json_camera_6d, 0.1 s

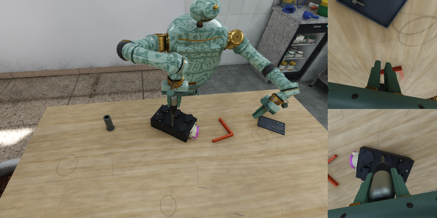R 47 -23 788, -1 71 70, -100 -4 3, 34. L 528 38 963, -51 65 56, -13 58 -80, 9. Base. Camera 797, 1 -69 -72
{"right": {"position": [0.047, -0.023, 0.788], "rotation": [-0.051, 0.701, -0.711, -0.999, -0.040, 0.032], "gripper": 0.034}, "left": {"position": [0.528, 0.038, 0.963], "rotation": [0.847, 0.488, 0.210, -0.134, 0.580, -0.804], "gripper": 0.009}, "base": [0.000, 0.000, 0.000]}

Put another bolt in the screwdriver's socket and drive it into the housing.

{"right": {"position": [0.047, -0.024, 0.787], "rotation": [-0.051, 0.701, -0.711, -0.999, -0.040, 0.032], "gripper": 0.024}, "left": {"position": [0.549, 0.040, 0.962], "rotation": [0.788, 0.607, -0.107, -0.434, 0.423, -0.795], "gripper": 0.010}, "base": [0.000, 0.000, 0.000]}
